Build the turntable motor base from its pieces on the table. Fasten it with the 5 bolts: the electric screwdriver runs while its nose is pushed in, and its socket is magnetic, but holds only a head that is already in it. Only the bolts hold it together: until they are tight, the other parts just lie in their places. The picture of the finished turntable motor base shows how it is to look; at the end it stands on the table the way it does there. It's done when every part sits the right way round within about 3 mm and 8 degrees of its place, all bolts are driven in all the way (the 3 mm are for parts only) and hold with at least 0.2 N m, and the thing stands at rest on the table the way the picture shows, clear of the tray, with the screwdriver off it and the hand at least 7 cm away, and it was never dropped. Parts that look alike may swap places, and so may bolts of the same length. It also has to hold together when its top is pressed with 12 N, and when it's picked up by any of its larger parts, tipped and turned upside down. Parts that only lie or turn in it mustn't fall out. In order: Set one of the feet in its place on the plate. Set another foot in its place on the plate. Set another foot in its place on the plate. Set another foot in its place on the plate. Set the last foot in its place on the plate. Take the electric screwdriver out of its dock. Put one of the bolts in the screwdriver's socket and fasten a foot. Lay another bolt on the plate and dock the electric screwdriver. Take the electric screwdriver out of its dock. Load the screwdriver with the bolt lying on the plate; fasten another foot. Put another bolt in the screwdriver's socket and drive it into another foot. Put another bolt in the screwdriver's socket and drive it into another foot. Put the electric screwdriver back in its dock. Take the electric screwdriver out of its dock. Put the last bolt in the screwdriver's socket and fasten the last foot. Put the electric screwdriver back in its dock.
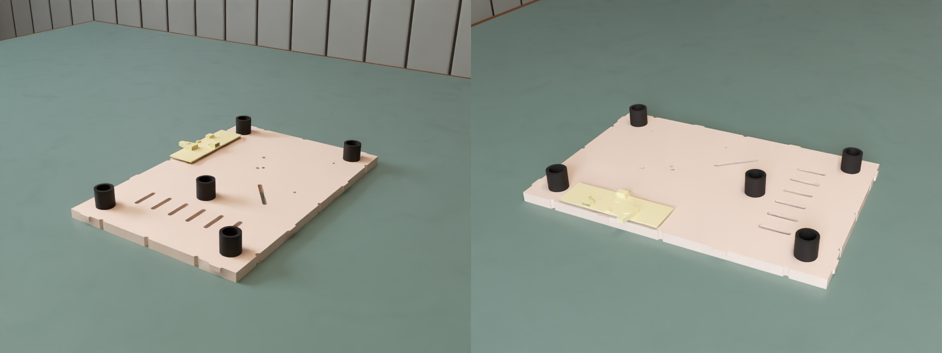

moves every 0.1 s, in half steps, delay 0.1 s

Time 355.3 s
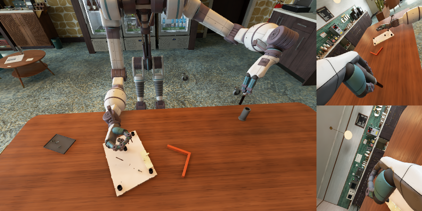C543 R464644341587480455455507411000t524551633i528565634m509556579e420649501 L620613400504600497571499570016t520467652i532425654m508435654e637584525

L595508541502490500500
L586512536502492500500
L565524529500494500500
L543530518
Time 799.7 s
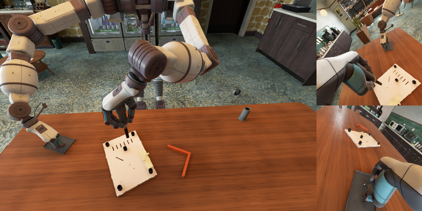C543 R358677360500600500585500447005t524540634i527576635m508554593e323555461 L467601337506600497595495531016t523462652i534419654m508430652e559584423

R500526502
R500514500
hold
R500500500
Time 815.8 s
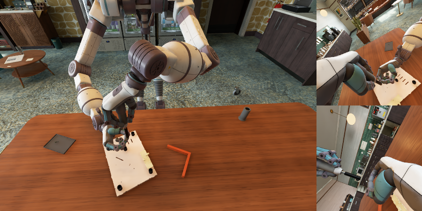C543 R465638341596479480481507402000t525551633i528567635m509556579e363622472 L467601337506600497595495531017t523462652i534419654m508430652e559584423

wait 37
Rt501508495
hold
hold
hold
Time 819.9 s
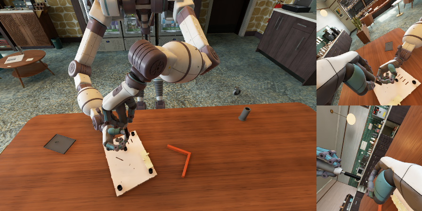C543 R465638341596479480481507402000t524551633i528567635m509556579e363622472 L467601337506600497595495531017t523462652i534419654m508430652e559584423

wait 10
Ri501493497
hold
hold
hold
hold
L498500502
L493508509
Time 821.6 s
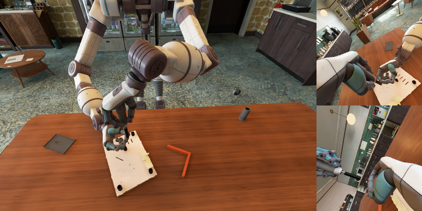C543 R465638341596479480481507402000t524551633i528567635m509556579e363622472 L467601337506600497595495531017t523462652i534419654m508430652e559584423

L490514514500500498500
L488516514
L490512512
L493512507
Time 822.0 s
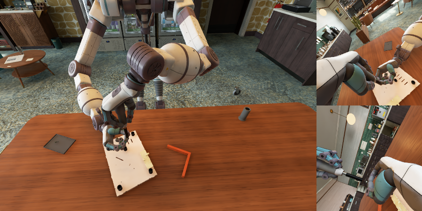C543 R465638341596479480481507402000t524551633i528567635m509556579e363622472 L465603339507600497595494531017t523462652i534419654m508430652e558586424

L499510504
R500498500 L500504500
hold
hold
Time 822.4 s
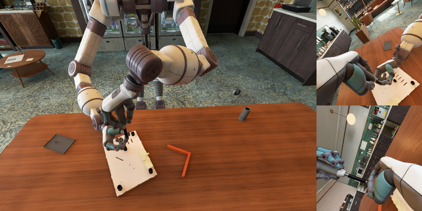C543 R465638341596479480481507402000t524551633i528567635m509556579e363622472 L464606340507600497595494531017t523462652i534419654m508430652e558587424

hold
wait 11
L500500502
Lm500506497
L500502502
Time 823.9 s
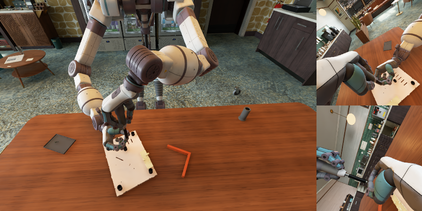C543 R465638341596479480481507402000t524551633i528567635m509556579e363622472 L464606340507600497595494531017t523462652i534419654m508430652e558587424

L500502500
L500502500
L500496500
hold
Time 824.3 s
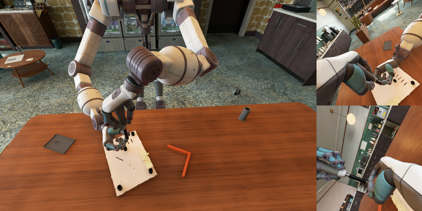C543 R465638341596479480481507402000t524551633i528567635m509556579e363622472 L464606340507600497595494531017t523462652i534419654m508430652e558587424

hold
hold
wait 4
L500500500
L500500500500498500500
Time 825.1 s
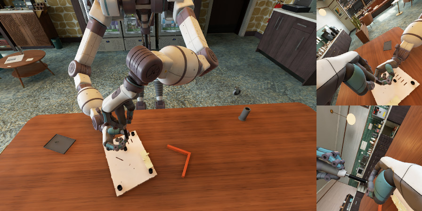C543 R465638341596479480481507402000t524551633i528567635m509556579e363622472 L464606340507600497595494531017t523462652i534419654m508430652e558587424

L500500500500488500500
L500500500500476500500
L500500502500466500500
L502500502498462500500
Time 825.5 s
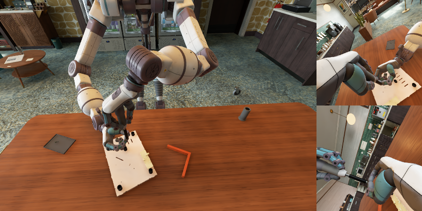C543 R465638341596479480481507402000t524551633i527567635m509556579e363622472 L464606340507600498591494541017t523462652i534420654m508430652e559588425

L502500502498460500500
L502500502500460500500
L500500500500462500500
L500500500498462500500
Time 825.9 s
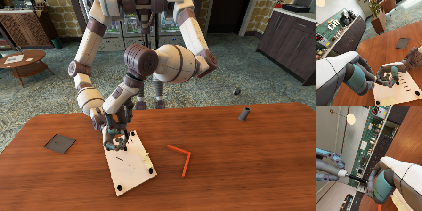C543 R465638341596479480481507402000t524551632i527567636m509556579e363622472 L465607341507600500574494567017t523462652i534420654m508430652e559591427

L500500502498460498500
L500500502500460498500
L500498502500460500500
L500500502498462500500
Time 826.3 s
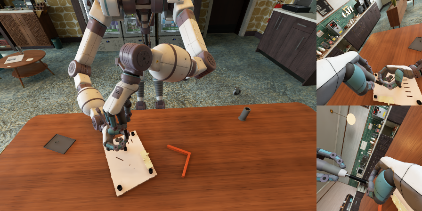C543 R465638341596479480481507402000t524551632i527568636m509556579e363622472 L465607341507600503552494585017t523462652i534420654m508430652e557593428

Ri502493495 L500500502498462500500
L500498502500464498500
Rt503507496 L500498500500470498500
L500496500498478498500
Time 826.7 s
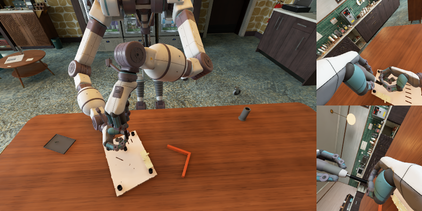C543 R465638341596479480481507402000t524551632i528568636m509556579e363622472 L465607341507600504530494595017t523462652i534420654m508430652e554595428

Ri501492496 L500496500498484498500
L500494502
L500494500500496500500
Ri501492495
